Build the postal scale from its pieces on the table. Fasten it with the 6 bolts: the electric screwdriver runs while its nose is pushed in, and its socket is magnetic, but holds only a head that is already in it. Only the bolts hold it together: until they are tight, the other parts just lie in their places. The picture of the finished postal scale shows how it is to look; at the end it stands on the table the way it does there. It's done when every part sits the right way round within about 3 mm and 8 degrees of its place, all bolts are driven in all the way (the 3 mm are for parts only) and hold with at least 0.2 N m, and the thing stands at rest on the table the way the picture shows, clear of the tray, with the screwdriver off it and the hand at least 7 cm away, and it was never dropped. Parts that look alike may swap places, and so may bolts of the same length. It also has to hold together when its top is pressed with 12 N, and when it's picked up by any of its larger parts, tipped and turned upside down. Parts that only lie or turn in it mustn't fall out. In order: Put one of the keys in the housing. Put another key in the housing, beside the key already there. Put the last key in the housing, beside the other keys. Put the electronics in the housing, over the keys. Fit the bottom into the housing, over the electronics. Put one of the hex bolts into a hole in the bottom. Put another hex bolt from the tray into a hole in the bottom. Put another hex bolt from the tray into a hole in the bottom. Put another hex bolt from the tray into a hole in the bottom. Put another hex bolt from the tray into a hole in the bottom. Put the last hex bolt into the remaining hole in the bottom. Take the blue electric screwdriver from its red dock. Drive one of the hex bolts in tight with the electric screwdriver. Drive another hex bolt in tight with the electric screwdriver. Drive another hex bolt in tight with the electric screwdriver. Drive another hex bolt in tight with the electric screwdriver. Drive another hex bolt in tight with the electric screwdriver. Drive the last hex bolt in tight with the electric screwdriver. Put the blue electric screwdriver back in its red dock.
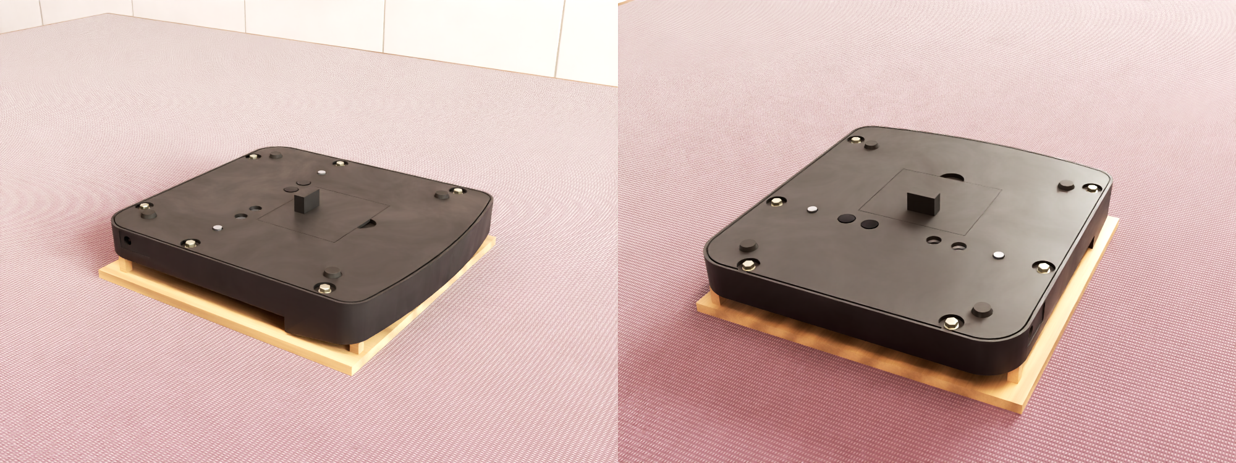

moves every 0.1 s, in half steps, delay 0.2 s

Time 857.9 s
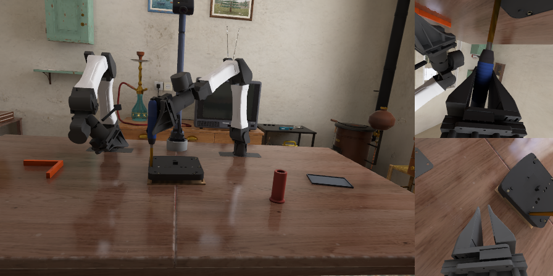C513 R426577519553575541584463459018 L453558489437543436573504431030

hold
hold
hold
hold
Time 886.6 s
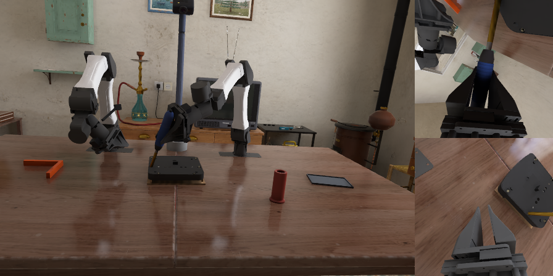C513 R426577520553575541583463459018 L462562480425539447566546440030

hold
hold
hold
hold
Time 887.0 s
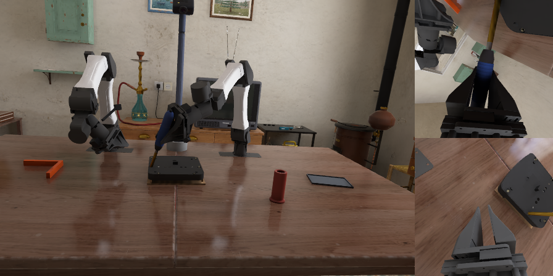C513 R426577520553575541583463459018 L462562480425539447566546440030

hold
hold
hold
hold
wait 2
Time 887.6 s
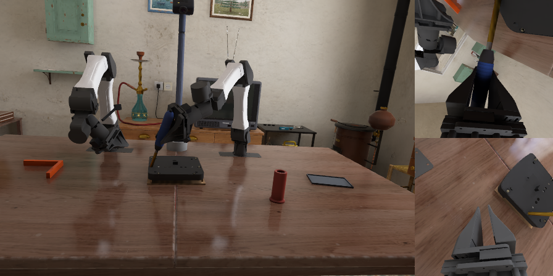C513 R426577520553575541583463459018 L462562480425539447566546440030

hold
hold
L491452485487502510500
L495420482478500510500
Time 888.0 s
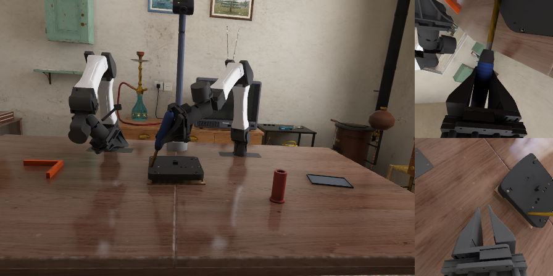C513 R426577520553575541583463459018 L462562480425539447566546440030

L494404484476500509500
L490396489474500508500
L486390492472500505500
L486384498469500501500
L482390512465500495500
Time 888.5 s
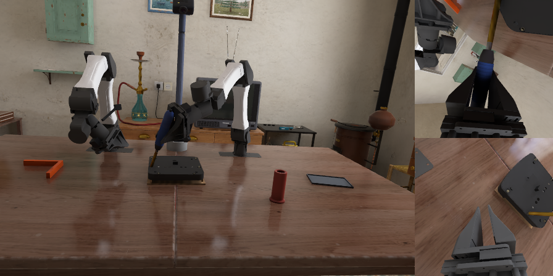C513 R426577520553575541583463459018 L462560480425539447566545440030

L474402530463502490500
L467408551460506487500
L459410567456508485500
L457416582454510484500
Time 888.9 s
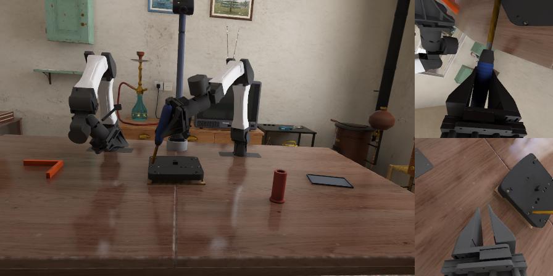C513 R426577520553575541583463459018 L459556485427541445568536436030

L459422593453512483500
L461430594456514487500
L463434584455512493500
L470438568459510499500
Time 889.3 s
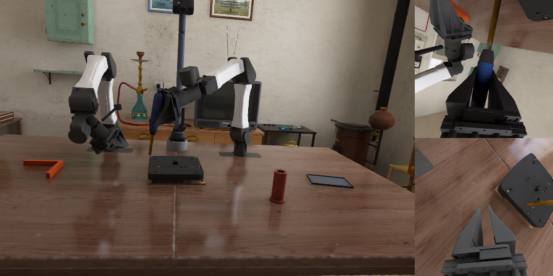C513 R426577520553575541583463459018 L452550500426540446565518426030

L477446551463508504500
L484448532
L487446514473502512500
L487454501478500514500
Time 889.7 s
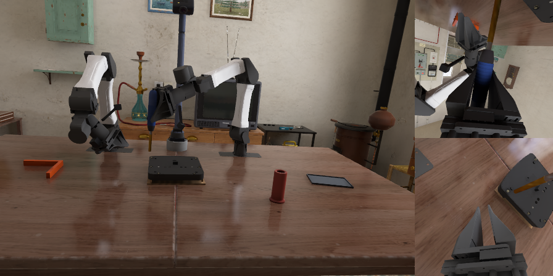C513 R426577520553575541583463459018 L449552512425541448559507420030

L484466491482498512500
L482470486485498513500
L480466487485500513500
L480464487
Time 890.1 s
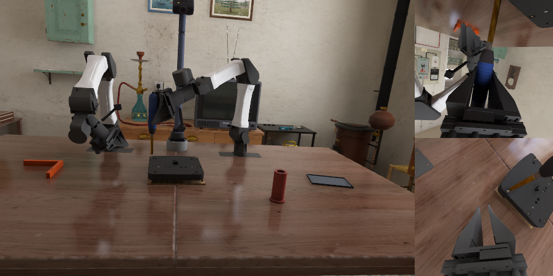C513 R426577520553575541583463459018 L449555513427543447560504420030

hold
hold
hold
hold
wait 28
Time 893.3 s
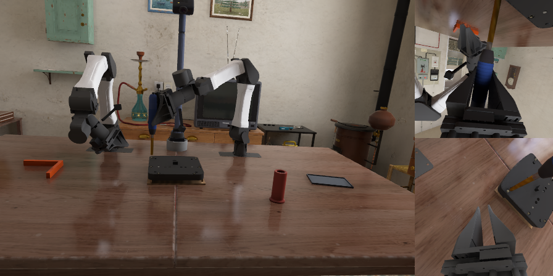C513 R426577520553575541583463459018 L449555513426543447560503420030

hold
hold
hold
hold
hold
hold
hold
hold
hold
hold
hold
hold
hold
hold
hold
hold
hold
hold
L480460487
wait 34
L480458487
L480454485485500515500
L479454484485498515500
L479456484
L478460486484498512500
L474462489484500512500
L473466492
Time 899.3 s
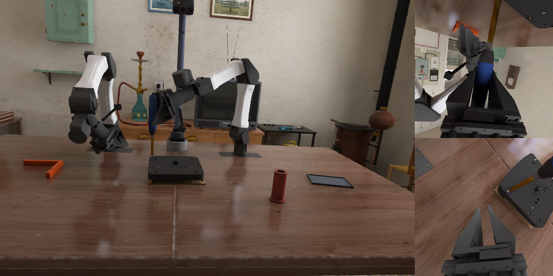C513 R426577520553575541583463459018 L449555513427543447560503420030

L473466492484502512500
L474464491485502513500
L477460488488500517500
L480460485
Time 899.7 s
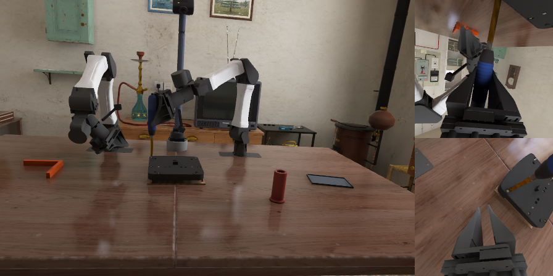C513 R426577520553575541583463459018 L449556514427543447560501420030

L484460482489498519500
L485462480491498520500
L485464480
L486454483490500522500
L489436484489500526500
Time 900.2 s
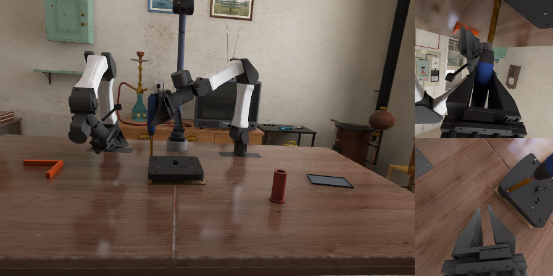C513 R426577520553575541583463459018 L449557513427543446560502420030

L491428485486500527500
L491426485
L490426487
L489426486
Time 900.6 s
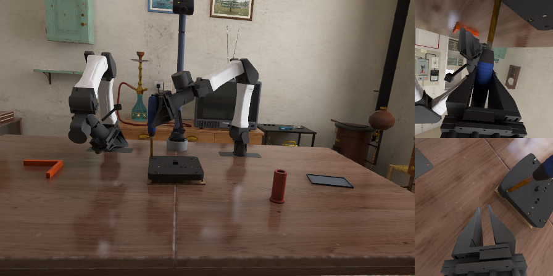C513 R426577520553575541583463459018 L449557513427542447560503420030

L486438487488500521500
L483458490491500516500
L484474493493500510500
L487484494495500507500
L488486493
L488482488495498507500
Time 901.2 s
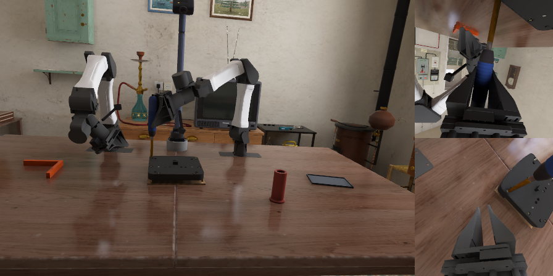C513 R426577520553575541583463459018 L449557513427542447560503420030

L485476485
L483470484493498510500
L485470489
L492474499496502509500
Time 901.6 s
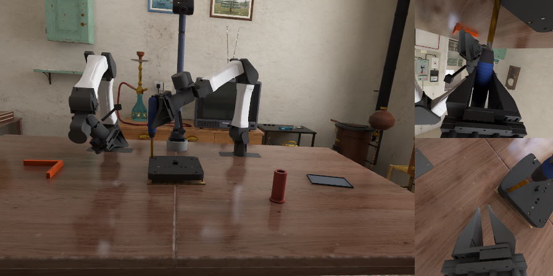C513 R426577520553575541583463459018 L449558513427543447560503420030

L498478505497502507500
L500486509499502506500
L502492510500502504500
L503498508
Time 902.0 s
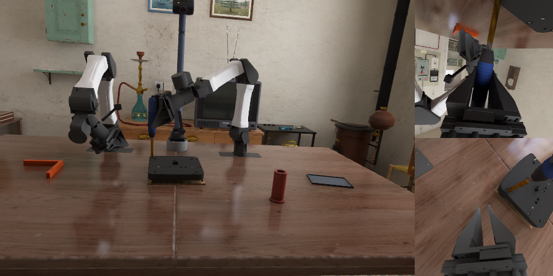C513 R426577520553575541583463459018 L449558513427543447560503420030

L504500506501500503500
hold
hold
hold
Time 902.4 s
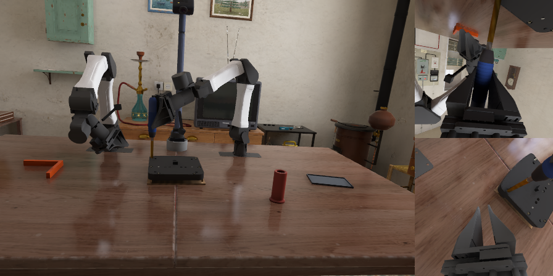C513 R426577520553575541583463459018 L449558513427543447560503420030

hold
hold
hold
hold
hold
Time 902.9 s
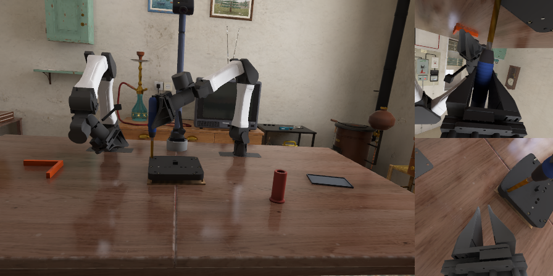C513 R426577520553575541583463459018 L449558513427543447560503420030

hold
hold
hold
hold
hold
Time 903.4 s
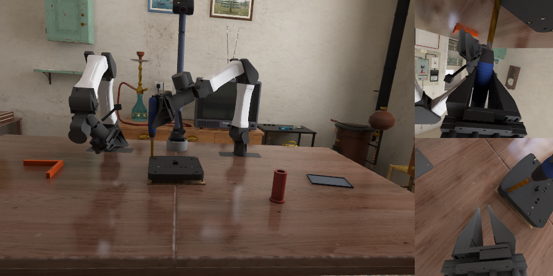C513 R426577520553575541583463459018 L449558513427543447560503420030

hold
hold
hold
hold
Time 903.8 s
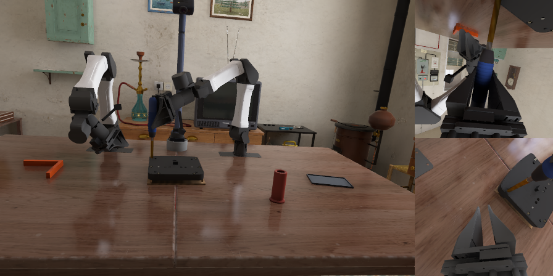C513 R426577520553575541583463459018 L449558513427543447560503420030

hold
hold
hold
hold
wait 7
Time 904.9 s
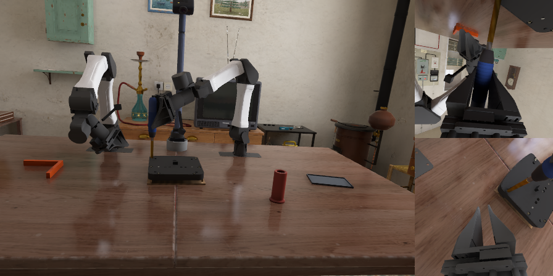C513 R426577520553575541583463459018 L449558513427543447560503420030

hold
hold
hold
hold
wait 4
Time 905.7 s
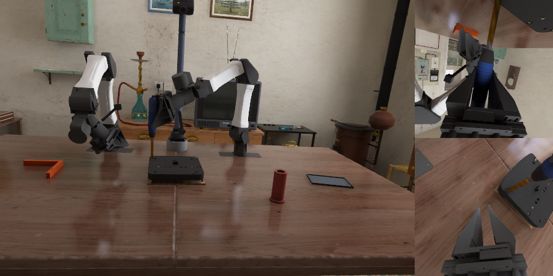C513 R426577520553575541583463459018 L449558513427543447560503420030

hold
hold
hold
hold
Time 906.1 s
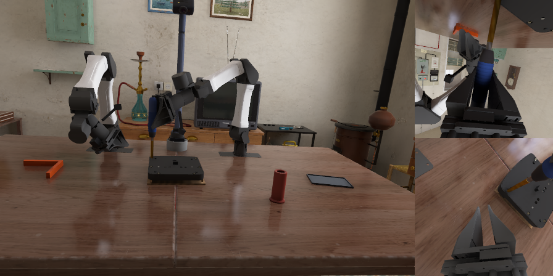C513 R426577520553575541583463459018 L449558513427543447560503420030

hold
hold
hold
hold
hold
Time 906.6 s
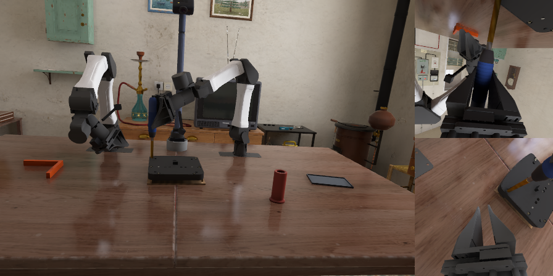C513 R426577520553575541583463459018 L449558513427543447560503420030

hold
hold
hold
hold
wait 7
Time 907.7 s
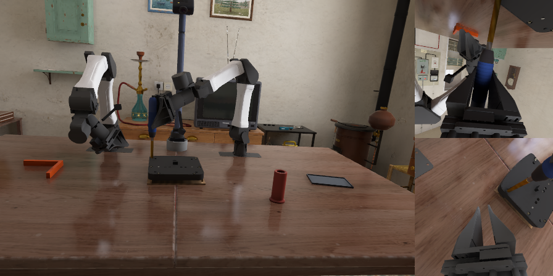C513 R426577520553575541583463459018 L449558513427543447560503420030

hold
hold
hold
hold
hold
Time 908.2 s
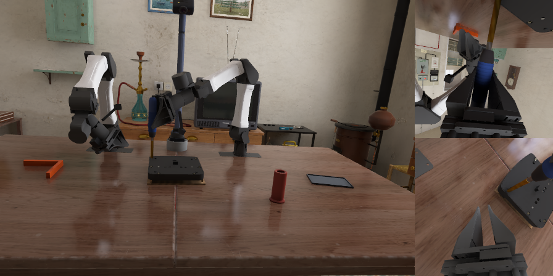C513 R426577520553575541583463459018 L449558513427543447560503420030

hold
hold
hold
hold
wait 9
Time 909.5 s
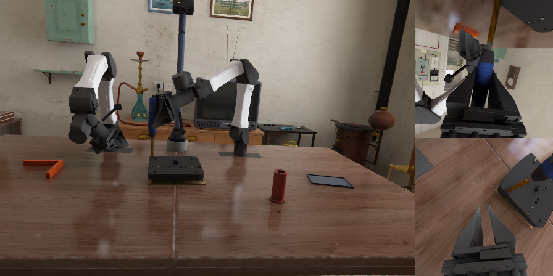C513 R426577520553575541583463459018 L449558513427543447560503420030

hold
hold
hold
hold
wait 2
